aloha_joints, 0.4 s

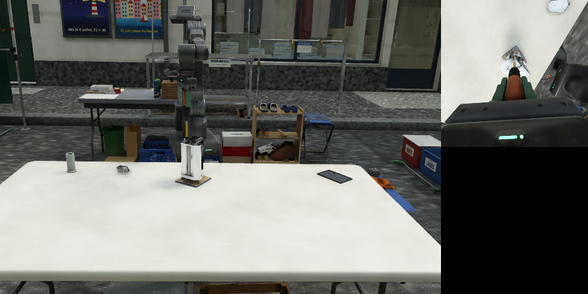R joints 8 20 75 0 85 69, 503 -125 1143, -1 0 -100, -97 -24 1, 29. Torso joints 445. Base. Camera 2268 -432 1518, -92 25 -31, 25 97 2
[0.133, 0.352, 1.302, -0.001, 1.491, 1.197, 0.27, 0.445, 0.000, 0.000, 0.000]

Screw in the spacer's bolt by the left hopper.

[0.151, 0.363, 1.302, -0.005, 1.481, 1.178, 0.00, 0.445, 0.000, 0.000, 0.000]
